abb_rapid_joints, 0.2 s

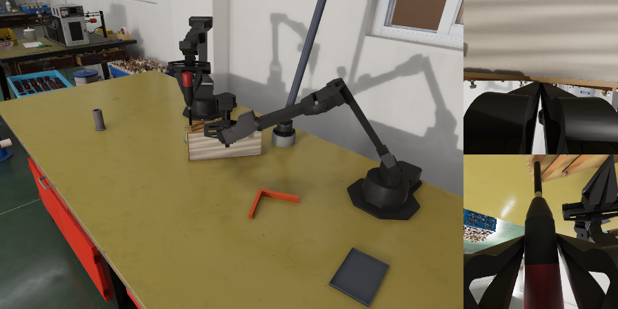R joints 46 -14 109 2 36 -2, 364 -154 269, 51 55 -66, -73 69 1, 36. L joints 49 38 77 78 71 -111, 276 -64 135, -56 -77 -31, 81 -59 -1, 0. Camera 1002 781 664, -58 -64 -50, -74 67 1
T_ROB_R: MoveAbsJ [45.6,-13.7,109.5,1.8,35.7,-1.7], vmax, fine, tool0;
T_ROB_R: g_MoveTo 36.0;
T_ROB_L: MoveAbsJ [48.8,38.2,77.5,78.4,71.5,-111.3], vmax, fine, tool0;
T_ROB_L: g_MoveTo 0.0;

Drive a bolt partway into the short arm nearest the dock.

T_ROB_R: g_MoveTo 26.0;
